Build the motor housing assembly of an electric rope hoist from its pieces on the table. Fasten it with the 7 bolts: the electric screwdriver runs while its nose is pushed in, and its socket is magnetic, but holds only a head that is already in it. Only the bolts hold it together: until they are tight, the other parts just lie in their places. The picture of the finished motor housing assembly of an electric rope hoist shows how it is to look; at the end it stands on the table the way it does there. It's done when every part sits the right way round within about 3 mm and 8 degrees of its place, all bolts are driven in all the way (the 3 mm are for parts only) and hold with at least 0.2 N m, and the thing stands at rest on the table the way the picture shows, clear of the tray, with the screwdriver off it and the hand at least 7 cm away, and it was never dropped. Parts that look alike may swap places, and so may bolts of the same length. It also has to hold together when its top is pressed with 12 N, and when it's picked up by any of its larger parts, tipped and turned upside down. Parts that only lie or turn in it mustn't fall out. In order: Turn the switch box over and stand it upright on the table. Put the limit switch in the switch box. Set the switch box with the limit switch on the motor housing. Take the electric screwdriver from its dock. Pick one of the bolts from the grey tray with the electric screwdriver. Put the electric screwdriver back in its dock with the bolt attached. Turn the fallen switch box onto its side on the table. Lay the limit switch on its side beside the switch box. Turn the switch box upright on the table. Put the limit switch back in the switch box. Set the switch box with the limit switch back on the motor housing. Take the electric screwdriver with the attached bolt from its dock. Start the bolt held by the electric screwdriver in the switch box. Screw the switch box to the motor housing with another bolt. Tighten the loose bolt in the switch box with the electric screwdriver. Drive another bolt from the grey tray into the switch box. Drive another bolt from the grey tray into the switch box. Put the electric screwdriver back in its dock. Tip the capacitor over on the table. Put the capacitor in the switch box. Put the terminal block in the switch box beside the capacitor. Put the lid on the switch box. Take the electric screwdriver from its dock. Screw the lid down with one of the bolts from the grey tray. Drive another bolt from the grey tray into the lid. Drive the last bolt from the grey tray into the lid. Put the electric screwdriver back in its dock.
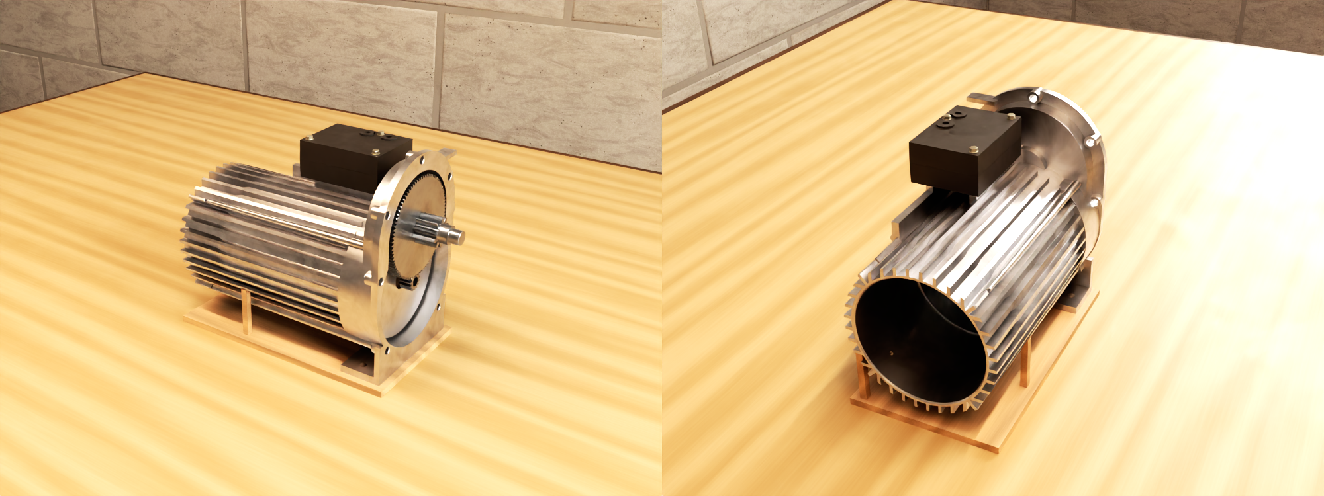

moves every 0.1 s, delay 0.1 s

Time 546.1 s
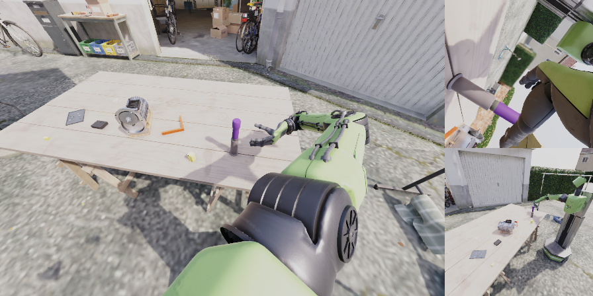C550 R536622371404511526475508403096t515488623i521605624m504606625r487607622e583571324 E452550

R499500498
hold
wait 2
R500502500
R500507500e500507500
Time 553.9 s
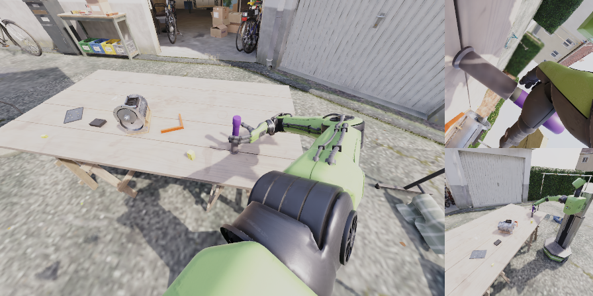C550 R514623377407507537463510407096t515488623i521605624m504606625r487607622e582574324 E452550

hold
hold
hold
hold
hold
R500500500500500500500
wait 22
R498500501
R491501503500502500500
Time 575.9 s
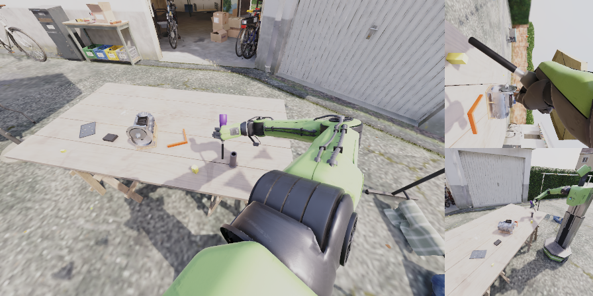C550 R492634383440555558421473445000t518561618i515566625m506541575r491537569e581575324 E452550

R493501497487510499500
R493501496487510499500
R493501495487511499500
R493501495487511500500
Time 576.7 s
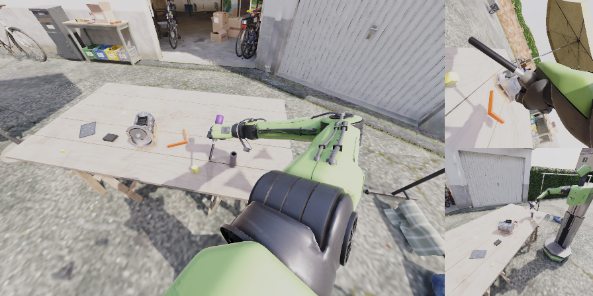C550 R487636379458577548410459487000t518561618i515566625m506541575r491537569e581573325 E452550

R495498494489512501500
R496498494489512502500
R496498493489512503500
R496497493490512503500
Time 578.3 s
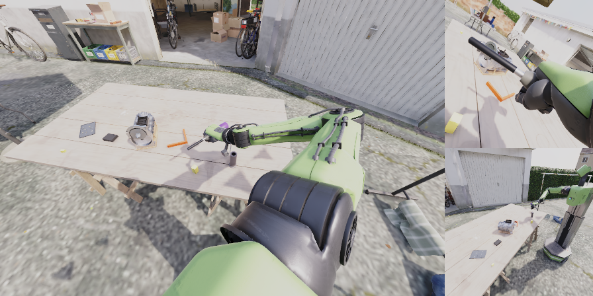C550 R482632370468591526432458561000t518561618i515566625m506541575r491537569e580570326 E452550

B501500502
R499498498 B506500507
R496497497500498500500 B514500515
R492496496500497500500 B522500524
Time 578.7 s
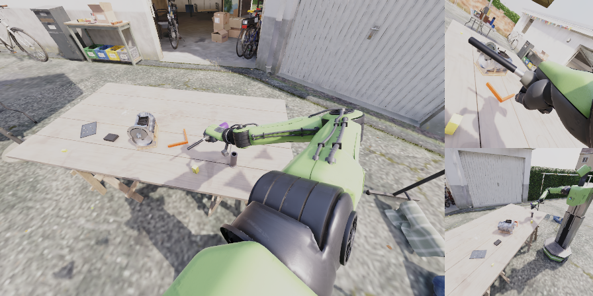C550 R482632370467591526432458561000t518561618i515566625m506541575r491537569e580570327 E452550

R490496496500496501500 B530501533
R491495494501495501500 B537501541
R492494494501496500500 B543502547
R493494494500496501500 B549502554
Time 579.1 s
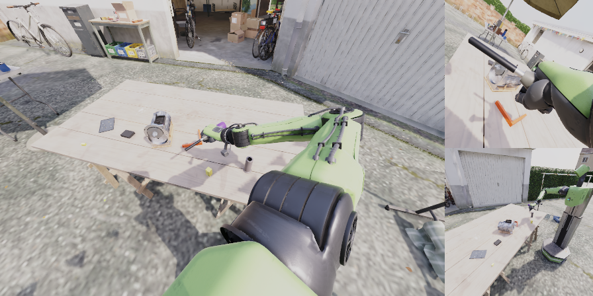C550 R479630367464590525430456556000t518561618i515566625m506541575r491537569e580570326 E452550

R493494494500496501500 B554503559
R493496496500497500500 B559504564
R494496496500497500500 B563504569
R495497496 B566504570
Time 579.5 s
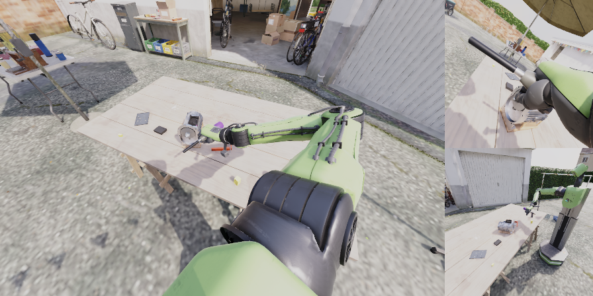C550 R476628365461589523427455552000t518561618i515566625m506541575r491537569e579568327 E452550

R497497496500499500500 B568505573
R497497496500499500500 B570505576
R497497497501499500500 B570505575
B570505575
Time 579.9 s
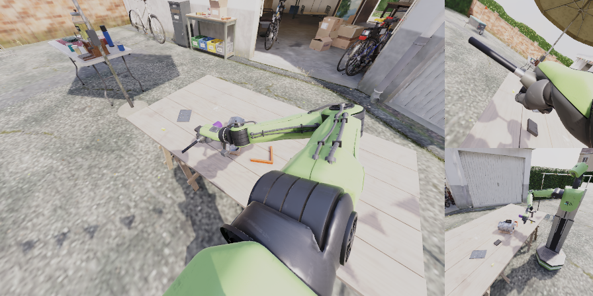C550 R475627363461589522426455550000t518561618i515566625m506541575r491537569e579567327 E452550

B568505574
B566505571
R501499499 B564505568
R502500500500501499500 B560504563
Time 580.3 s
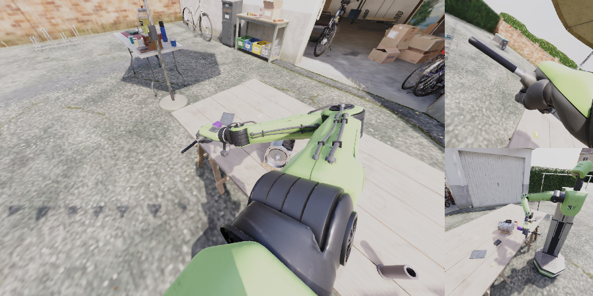C550 R475627363460589522426455550000t518561618i515566625m506541575r491537569e580567327 E452550

R503501501500502499500 B555504558
R504501501500503500500 B549503553
R505501502500503500500 B543503545
R506501502500503499500 B537502539
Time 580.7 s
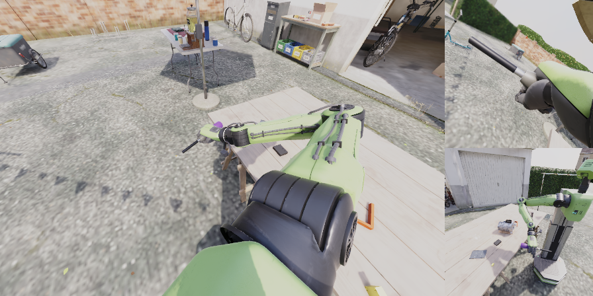C550 R477628364462590523427456552000t518561618i515566625m506541575r491537569e580568326 E452550

R506502503500503499500 B531502531
R506503504500503499500 B523501523
R507503504500504499500 B515501515
R509502503500504499500 B508501508
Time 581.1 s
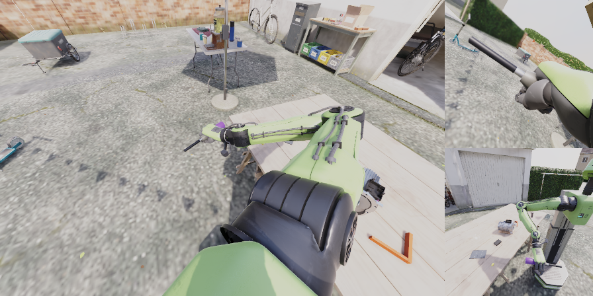C550 R479630366464590524429457556000t518561618i515566625m506541575r491537569e581569326 E452550

R508502503500504499500 B504501501
R507503504500504498500 B506501494
R507503506500504498500 B513501486
R506504507500504498500 B521500476
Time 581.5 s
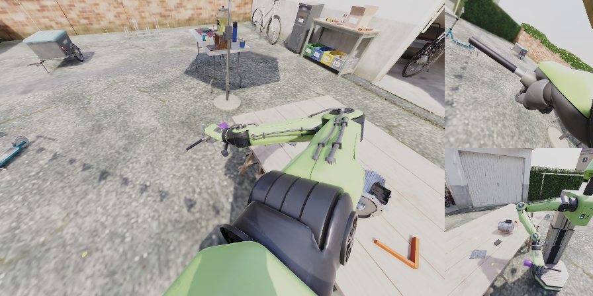C550 R481632369467591526432458560000t518561618i515566625m506541575r491537569e580570327 E452550

R506506507499505498500 B527500466
R509505507499505498500 B534499457
R510504506499505497500 B540499448
R509505505499505497500 B545498442
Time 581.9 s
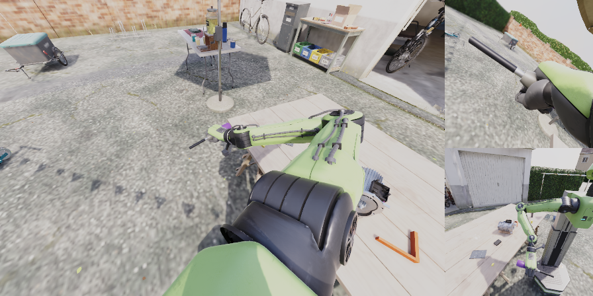C550 R485635372471592527435460565000t518561618i515566625m506541575r491537569e581570326 E452550

R506504504500505498500 B550497436
R506503504500504498500 B556496431
R506502503500503498500 B560495428
R505502503499503498500 B563495424
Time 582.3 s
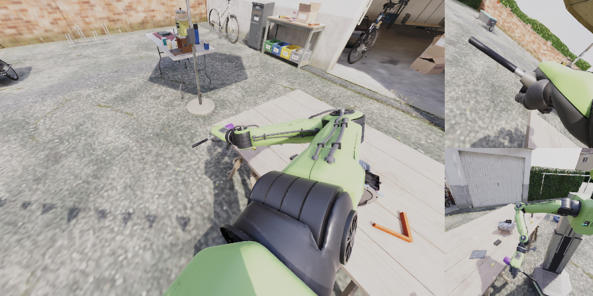C550 R489637374476593529439463570000t518561618i515566625m506541575r491537569e581570326 E452550

R504501502 B566494422
R500496498496500498500 B569494420
R497494495495499498500 B571493420
B572493420
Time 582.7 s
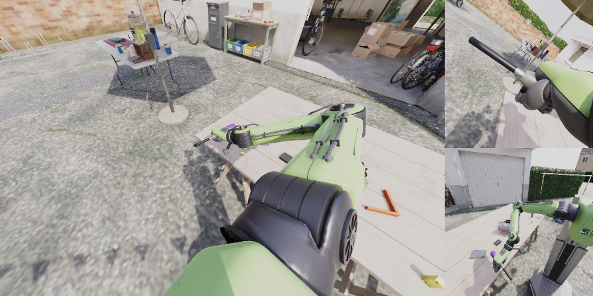C550 R491637374478594526440466572000t518561618i515566625m506541575r491537568e579564329 E452550

R499499499499500499500 B572493421
R501500501500500500500 B571494424
R502500502502500500500 B570494425
R501500502 B569494425
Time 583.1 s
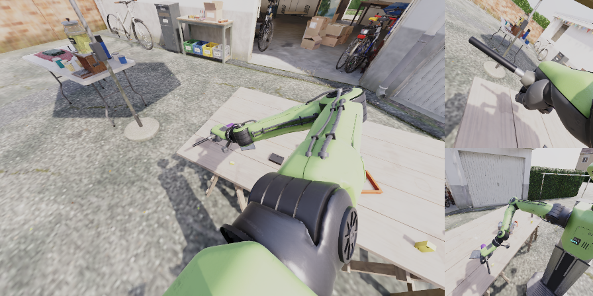C550 R490636373479595524439469573000t518561618i515566625m506541575r491537568e577559331 E452550

R501500501502501500500 B566494428
R501501502503501501500 B563494432
R500502501503499502500 B559495437
R498500498502498502500 B555496442
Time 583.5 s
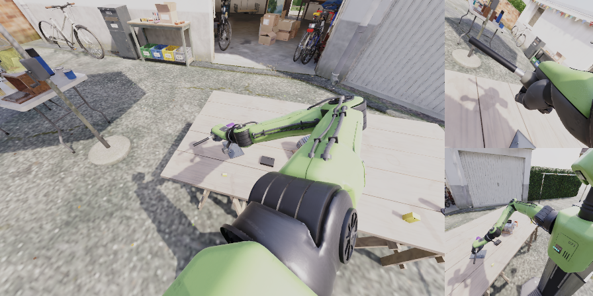C550 R491636375479594527440466572000t518561618i515566625m506541575r491537568e580564328 E452550

R495497497501497502500 B550496447
R495496496501497501500 B546496452
R495496497501497501500 B540497460
R494495496501496502500 B534498468
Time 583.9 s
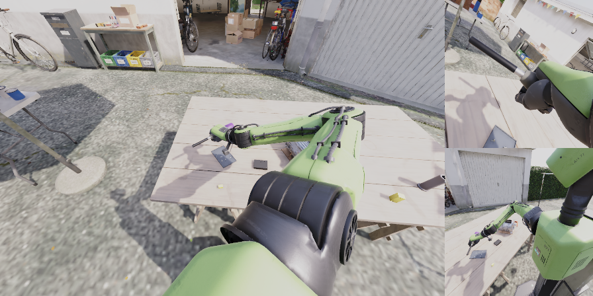C550 R489636374475593528438463569000t518561618i515566625m506541575r491537568e581569326 E452550

R494494495501496502500r500502495 B527498475
R493493494501496501500e500500501 B520498482
R493494493501496501500 B514499489
R493494494500496501500 B507499497
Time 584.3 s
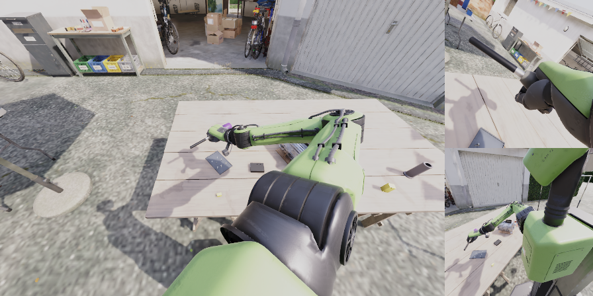C550 R485635372471592528435460565000t518561618i515566625m506541575r491537568e581570325 E452550

R493494494500496501500
R495496495501497501500
R499497497
R501499499500500500500
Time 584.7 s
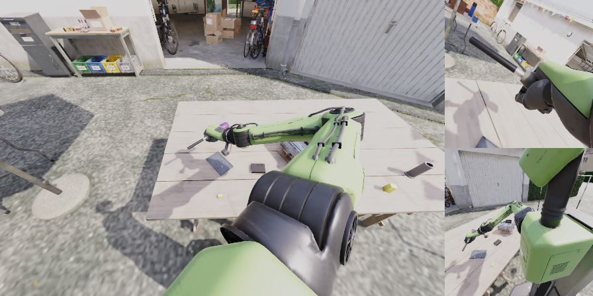C550 R483633370468591526432459561000t518561618i515566625m506541575r491537568e581570326 E452550

hold
R500499500
hold
R499498499
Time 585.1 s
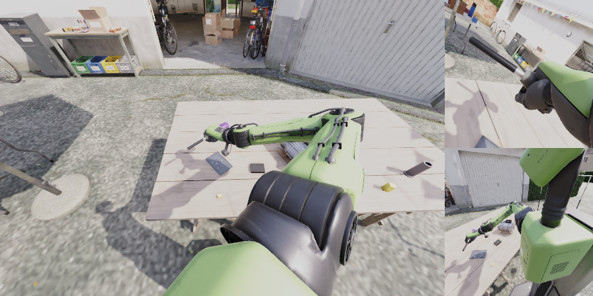C550 R483633370468591526433459561000t518561618i515566625m506541575r491537568e581570326 E452550

hold
R499499499
R500499500
hold
